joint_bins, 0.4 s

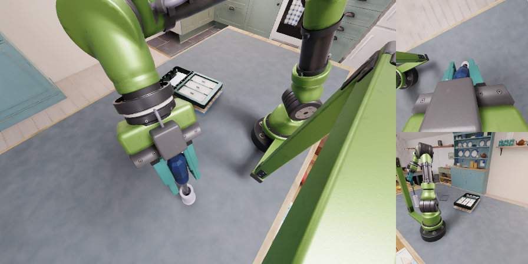R joints -40 20 32 82 -12 101 -129, 91 415 289, -48 14 -87, 26 97 1, 32. Camera 27 448 533, 36 -41 -84, -75 -67 0

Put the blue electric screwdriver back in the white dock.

127 129 127 143 135 107 132 0
